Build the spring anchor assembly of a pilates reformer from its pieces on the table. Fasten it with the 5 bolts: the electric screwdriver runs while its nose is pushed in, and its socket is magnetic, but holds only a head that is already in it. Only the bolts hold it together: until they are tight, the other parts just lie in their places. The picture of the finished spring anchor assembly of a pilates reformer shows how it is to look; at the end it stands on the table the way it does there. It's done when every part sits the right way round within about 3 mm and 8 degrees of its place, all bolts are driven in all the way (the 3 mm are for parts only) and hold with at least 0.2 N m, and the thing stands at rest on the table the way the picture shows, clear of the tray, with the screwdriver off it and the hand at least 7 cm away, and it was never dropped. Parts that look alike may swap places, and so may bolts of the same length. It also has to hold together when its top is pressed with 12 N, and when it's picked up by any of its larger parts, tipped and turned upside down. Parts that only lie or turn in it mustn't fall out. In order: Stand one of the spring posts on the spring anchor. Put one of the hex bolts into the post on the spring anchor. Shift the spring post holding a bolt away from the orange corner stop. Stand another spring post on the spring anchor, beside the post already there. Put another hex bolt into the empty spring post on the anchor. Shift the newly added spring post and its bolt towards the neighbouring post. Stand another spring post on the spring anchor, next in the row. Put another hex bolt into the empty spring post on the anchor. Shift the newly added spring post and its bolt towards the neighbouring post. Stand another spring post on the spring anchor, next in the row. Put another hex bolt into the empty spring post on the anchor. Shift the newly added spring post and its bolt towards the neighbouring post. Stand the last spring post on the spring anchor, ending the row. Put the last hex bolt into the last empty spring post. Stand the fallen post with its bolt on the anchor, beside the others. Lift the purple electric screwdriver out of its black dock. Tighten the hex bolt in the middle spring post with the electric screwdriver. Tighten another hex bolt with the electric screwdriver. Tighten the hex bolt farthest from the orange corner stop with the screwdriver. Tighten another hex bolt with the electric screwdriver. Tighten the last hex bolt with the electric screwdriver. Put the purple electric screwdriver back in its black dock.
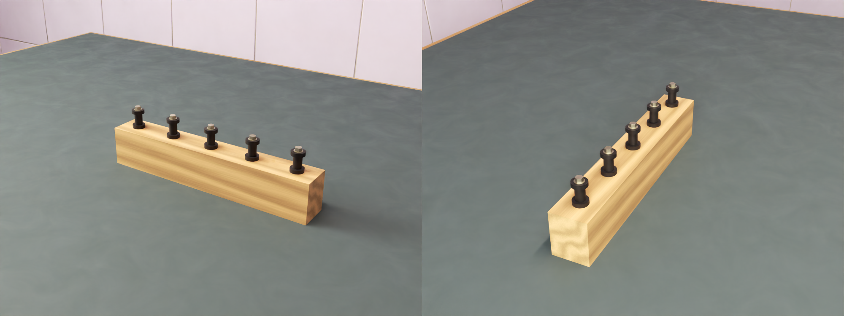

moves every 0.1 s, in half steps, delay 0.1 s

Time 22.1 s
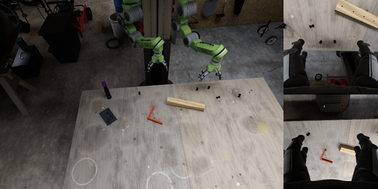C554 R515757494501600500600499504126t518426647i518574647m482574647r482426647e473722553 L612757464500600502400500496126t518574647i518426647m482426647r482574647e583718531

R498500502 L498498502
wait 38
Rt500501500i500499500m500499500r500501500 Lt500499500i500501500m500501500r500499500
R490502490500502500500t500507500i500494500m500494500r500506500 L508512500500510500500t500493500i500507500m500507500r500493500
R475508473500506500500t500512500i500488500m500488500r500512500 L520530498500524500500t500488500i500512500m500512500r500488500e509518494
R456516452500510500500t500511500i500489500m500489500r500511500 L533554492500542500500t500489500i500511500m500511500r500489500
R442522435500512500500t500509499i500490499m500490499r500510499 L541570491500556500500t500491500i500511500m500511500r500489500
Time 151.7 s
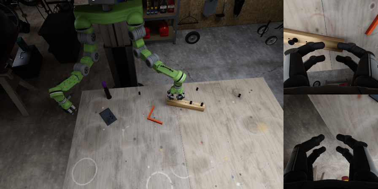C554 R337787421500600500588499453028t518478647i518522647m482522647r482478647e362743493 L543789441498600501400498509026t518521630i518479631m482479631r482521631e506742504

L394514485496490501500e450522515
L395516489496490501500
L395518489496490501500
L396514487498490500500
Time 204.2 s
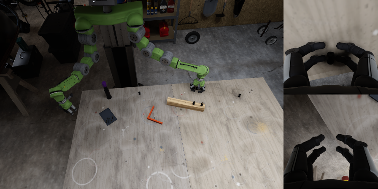C554 R338787421500600500588499453028t518478647i518522647m482522647r482478647e362742493 L602822481498600498404499528023t518520630i518480631m482480631r482520630e536751518

hold
hold
hold
hold
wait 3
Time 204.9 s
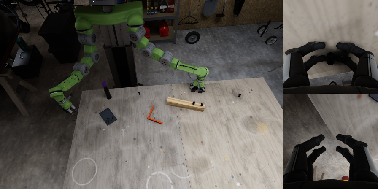C554 R338787421500600500588499453028t518478647i518522647m482522647r482478647e362742493 L602822481500600502404499528023t518520630i518480631m482480631r482520630e536750516

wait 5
Lt500498500i500503500m500503500r500497500
Lt500496500i500505500m500505500r500495500
Lt500496500i500505500m500505500
Lt500496500i500505500m500505500r500495500
Lt500497500i500505500m500505500r500495500
Lt500497500i500505500m500505500r500495500
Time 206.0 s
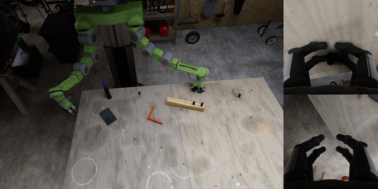C554 R338787421500600500588499453028t518478647i518522647m482522647r482478647e362742493 L602822481500600502404499528014t518515630i518485631m482485631r482515630e536750516

Lt500497500i500505500m500505500r500495500
Lt500496500i500505500m500500499r500500499
Lt500496500i500505500m500500499r500501499
Lt500496500i500505500
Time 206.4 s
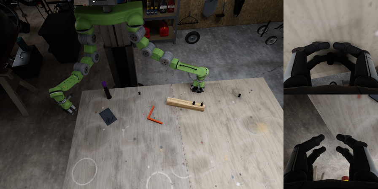C554 R338787421500600500588499453028t518478647i518522647m482522647r482478647e362742493 L602822481500600502404499528004t518511631i518491631m482488631r482512631e536750516

Lt500496500
Lt500496500
Lt500500499i500502499r500499500
Lt500500499i500504498m500503499r500497499
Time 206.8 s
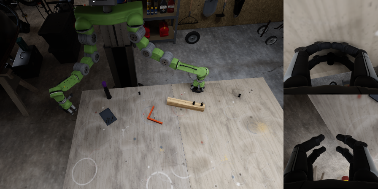C554 R338787421500600500588499453028t518478647i518522647m482522647r482478647e362742493 L602822481500600502404499528000t518507631i518494631m482487631r482513630e536750516

hold
Lt500498499i500504498m500503499r500497499
Lm500503499
hold
hold
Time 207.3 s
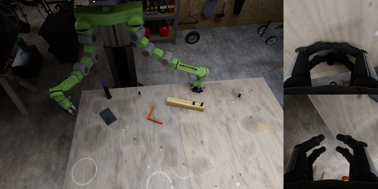C554 R338787421500600500588499453028t518478647i518522647m482522647r482478647e362742493 L602822481500600502404499528000t518508631i518495631m482488630r482512630e536750516

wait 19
L498494502
L498486502
L498474500
L496462499498500500500
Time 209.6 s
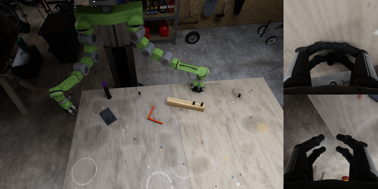C554 R338787421500600500588499453028t518478647i518522647m482522647r482478647e362742493 L602821481500600502404500528000t518508631i518495631m482489630r482512630e536750516

L490458492495502503500
L479458480487502507500
L468464466478504511500
L454470453469504515500
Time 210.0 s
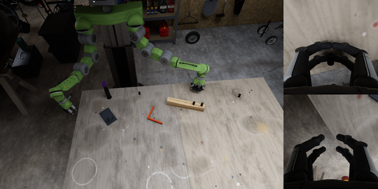C554 R338787421500600500588499453028t518478647i518522647m482522647r482478647e362742493 L600813478497600496404499529000t518508631i518495631m482489630r482512630e535748516

L447474446463504519500
L444476441458504522500
L444476441456504522500
L441474440453504521500
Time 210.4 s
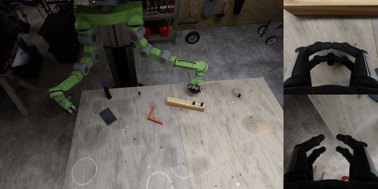C554 R338787421500600500588499453028t518478647i518522647m482522647r482478647e362742493 L589807466485594470406495533000t518508631i518495631m482489630r482512630e532749519

L441474440449504520500
L441474440445502521500
L442472441444502523500
L444470445438500524500
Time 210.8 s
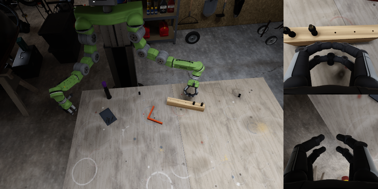C554 R338787421500600500588499453028t518478647i518522647m482522647r482478647e362742493 L577802452472576441407494537000t518508631i518495631m482489630r482512630e527752522

L450470450434496523500
L455476463431494522500
L462480476431492522500
L471484490435490521500
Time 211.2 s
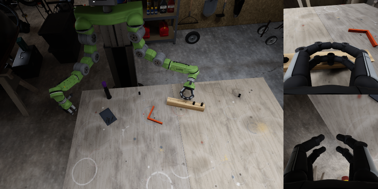C554 R338787421500600500588499453028t518478647i518522647m482522647r482478647e362742493 L567795442465538414407497537000t518508631i518495631m482489630r482512630e522760526

L481492498444490517500
L490510502461492511500
L497518503479496507500
L498512502490498502500
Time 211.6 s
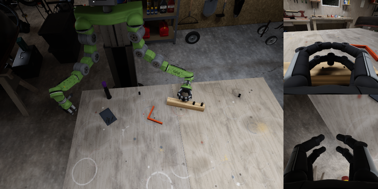C554 R337787421500600500588499453028t518478647i518522647m482522647r482478647e362742493 L564794441468504405405499532000t518508631i518495631m482489630r482512630e518767528

hold
hold
hold
hold
hold
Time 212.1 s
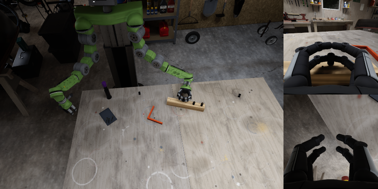C554 R338787421500600500588499453028t518478647i518522647m482522647r482478647e362742493 L564795441468502405405499532000t518508631i518495631m482489630r482512630e519768528

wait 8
L498502500
L498510500
L498514498
L498512500
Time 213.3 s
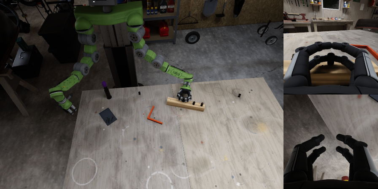C554 R337787421500600500588499453028t518478647i518522647m482522647r482478647e362742493 L563797441468502405405499532000t518508631i518495631m482489630r482512630e519768528

L498506500500500500500
L497506503
L496504501
hold
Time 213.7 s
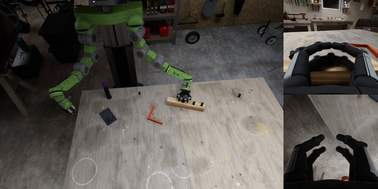C554 R338787421500600500588499453028t518478647i518522647m482522647r482478647e362742493 L563799441468502405405499532000t518508631i518495631m482489630r482512630e520768527

Lt500500499i500501498m500501499r500499499
Lt500504500i500495500m500498500r500501500
Lt500508500i500489500m500495500r500504500
Lt500508500i500488500m500494500r500505500
hold
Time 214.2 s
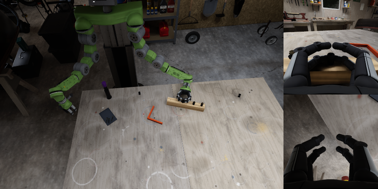C554 R338787421500600500588499453028t518478647i518522647m482522647r482478647e362742493 L563799440468502405405499532005t518512631i518491630m482487630r482514630e520768527

hold
hold
hold
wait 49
L502496508
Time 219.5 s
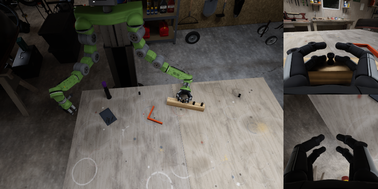C554 R338787421500600500588499453028t518478647i518522647m482522647r482478647e362742493 L563799440468502405405499532019t518517630i518483630m482482630r482518630e520768527

L506490527
L508476537t500503500i500496500m500497500r500503500
L503454522t500504500
L488444494500504498500t500503500
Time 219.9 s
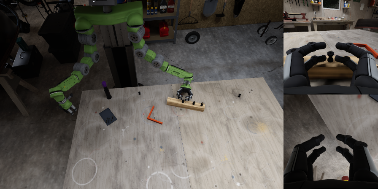C554 R338787421500600500588499453028t518478647i518522647m482522647r482478647e362742493 L564796445468502405405499532022t518519630i518481630m482481630r482519630e519768529

L462462461502512491500i500499500
L439488438505522485500
L423504431507530478500
L416506439506534474500
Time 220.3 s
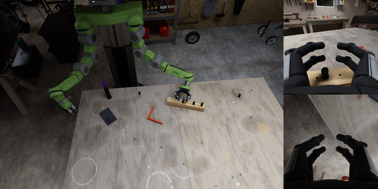C554 R337788421500600500588499453028t518478647i518522647m482522647r482478647e362742493 L556790436459507409409505542026t518521630i518479630m482479631r482520630e516767527

L410504449506536472500
L407502453506536472500
L404502458505538470500
L403504461504540470500
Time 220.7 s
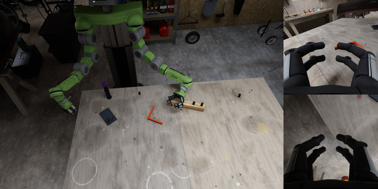C554 R338787421500600500588499453028t518478647i518522647m482522647r482478647e362742493 L537793426440521423425519563026t518521630i518479630m482479631r482521630e515765519

L399506463501540469500
L398508468501540469500
L397506472501542469500
L398504476499544467500
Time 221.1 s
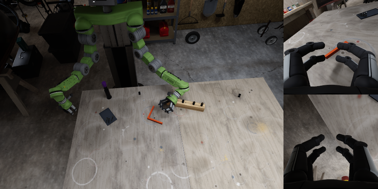C554 R337788421500600500588499453028t518478647i518522647m482522647r482478647e362742493 L516795419427537442452532581026t518521630i518479630m482479631r482521630e511763511

L397506480497548468500
L398506482497548468500
L396504485496550466500
L395504489494552464500
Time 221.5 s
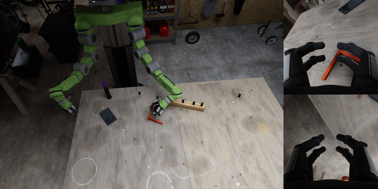C554 R337788421500600500588499453028t518478647i518522647m482522647r482478647e362742493 L496797416422553467489541591026t518521630i518479630m482479631r482521630e506760502

L392504496492554465500
L391506500490554465500
L392508504490556465500
L395508506490558465500
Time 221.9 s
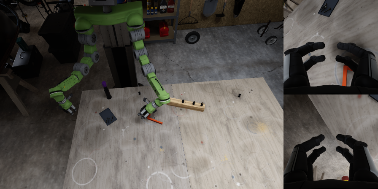C554 R337788421500600500588499453028t518478647i518522647m482522647r482478647e362742493 L474800415430571492534543583026t518521630i518479630m482479631r482521630e496756493

L395510507488560466500
L395510509486560466500
L398510511484560467500
L398510513485560469500e421496477
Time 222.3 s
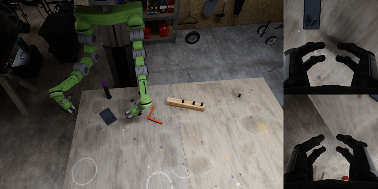C554 R337788421500600500588499453028t518478647i518522647m482522647r482478647e362743493 L454803417451586511575536556026t518521630i518479630m482479631r482521630e482753486

L401510516485558469500
L402510520485558469500
L402508520483560469500
L404512522481558470500
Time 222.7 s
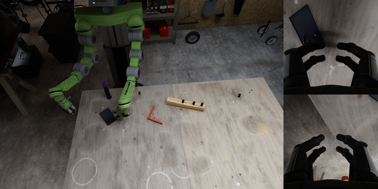C554 R337788421500600500588499453028t518478647i518522647m482522647r482478647e362743493 L435805419478596517597520516026t518521630i518479630m482479631r482521630e466752483

L410512520481554471500
L424516519484546477500
L452522513489530486500
L477522509492514494500
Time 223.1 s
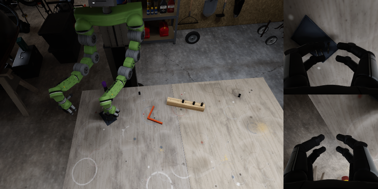C554 R337788421501600500588499453028t518478647i518522647m482522647r482478647e362743493 L418808422501600509598501478026t518521630i518479630m482479631r482521630e450752485

L495514505
hold
hold
hold
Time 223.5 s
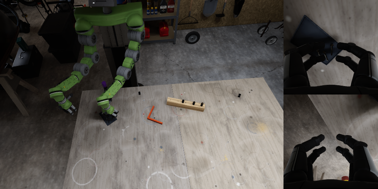C554 R337788421501600500588499453028t518478647i518522647m482522647r482478647e362743493 L417811422503600507597499475026t518521630i518479630m482479631r482521630e448754486

hold
hold
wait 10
Lt500498500i500502500m500502500r500499500
L506512509t500494500i500505500m500505500r500495500
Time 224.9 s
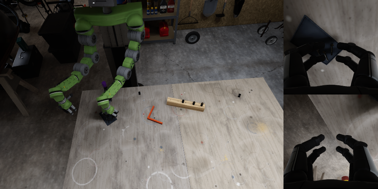C554 R337788421501600500588499453028t518478647i518522647m482522647r482478647e362743493 L417811422503600507597499475026t518521630i518479630m482479631r482521630e448754486

L511528514
L514538515500498500500i500505500m500505500r500495500
L511536512t500498500i500504500r500496500
L508530506t500501499i500502499m500502499r500498499
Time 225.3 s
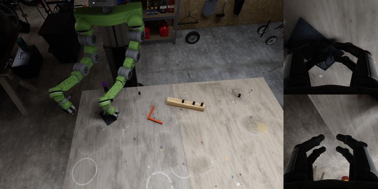C554 R337788421501600500588499453028t518478647i518522647m482522647r482478647e362743493 L418817424503600507597499476015t518515630i518484630m482485631r482515630e449757488

L503520503t500499499i500505498m500505498r500495498
Lt500496498i500508496m500509496r500492496
L501502504t500494497i500509495m500510495r500491495
Lt500500501i500497502m500497502r500503502
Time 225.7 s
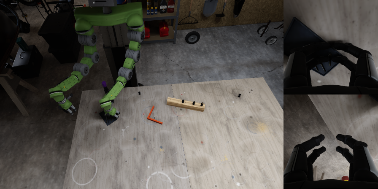C554 R337788421501600500588499453028t518478647i518522647m482522647r482478647e362743493 L419821425503600507597499476006t518513629i518491628m482491628r482509628e449759489

hold
Li500494504m500493504r500507505
L502498502t500501501m500497501r500503502
hold
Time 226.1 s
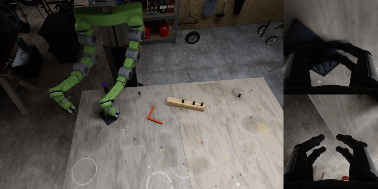C554 R337788421501600500588499453028t518478647i518522647m482522647r482478647e362743493 L419821425503600507597499476010t518514630i518487630m482487631r482514631e450759489

hold
Lt500494500i500505500m500505500r500495500
hold
Lt500495500i500505500m500505500r500494500
Lt500496500i500505500m500505500r500494500
